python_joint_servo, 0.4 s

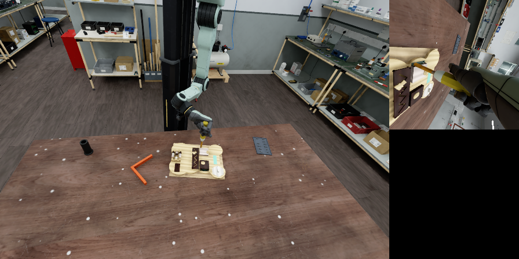R joints 80 -6 111 64 -83 -151, 363 -380 919, 65 -64 -41, 67 74 -10, 0, tips 80 115 95, 28 41 86, 7 39 69, -15 37 60. Torso joints 686. Base. Camera 618 -985 1592, -35 64 -68, 83 55 9
arm.servo_j([1.394, -0.103, 1.930, 1.125, -1.450, -2.628])
arm.gripper.move(0.000)
arm.move_thumb(0.080, 0.115, 0.095)
arm.move_index(0.028, 0.041, 0.086)
arm.move_middle(0.007, 0.039, 0.069)
arm.move_ring(-0.015, 0.037, 0.060)
torso.move(0.686)
base.move(0.000, 0.000, 0.000)

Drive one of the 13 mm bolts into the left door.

arm.servo_j([1.394, -0.103, 1.915, 1.127, -1.442, -2.641])
arm.move_thumb(0.079, 0.114, 0.096)
arm.move_index(0.028, 0.042, 0.084)
arm.move_middle(0.006, 0.042, 0.068)
arm.move_ring(-0.016, 0.042, 0.058)
